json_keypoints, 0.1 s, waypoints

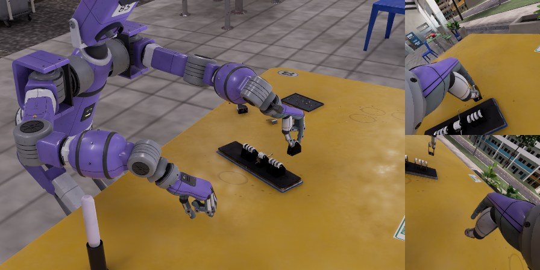R 668 -254 101, 6 13 -99, 87 49 11, 17, tips 15 24 125, 15 70 125, 6 43 74, -10 40 66. L 746 144 138, 17 3 -99, -35 -93 -8, 5, tips 16 -33 124, 15 -62 125, 7 -45 63, -10 -43 55. Base. Camera 1268 -1135 905, -49 73 -48, 84 54 -3
{"right": {"points": [661.6, -269.3, 219.7, 652.3, -263.1, 98.8, 684.4, -245.1, 102.9], "thumb": [15.2, 24.5, 124.7], "index": [15.0, 69.7, 125.2], "middle": [6.4, 43.4, 74.0], "ring": [-9.9, 40.2, 65.7]}, "left": {"points": [726.1, 140.5, 256.1, 741.9, 131.9, 136.8, 750.7, 155.1, 138.9], "thumb": [15.6, -33.5, 124.4], "index": [15.5, -61.8, 125.2], "middle": [6.8, -45.0, 63.1], "ring": [-10.0, -43.1, 55.4]}, "base": [0.0, 0.0, 0.000]}

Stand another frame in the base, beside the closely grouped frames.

{"right": {"points": [661.6, -269.5, 218.9, 652.5, -263.2, 98.0, 684.2, -245.4, 102.1], "thumb": [15.4, 24.7, 124.7], "index": [14.8, 69.2, 126.0], "middle": [6.4, 43.5, 73.9], "ring": [-9.9, 40.7, 64.9]}, "left": {"points": [715.1, 113.3, 230.2, 734.1, 106.1, 111.5, 741.2, 124.7, 113.2], "thumb": [17.3, -41.4, 122.2], "index": [16.6, -54.2, 122.9], "middle": [6.8, -45.1, 63.1], "ring": [-10.0, -42.7, 55.6]}, "base": [0.0, -0.3, 0.000]}
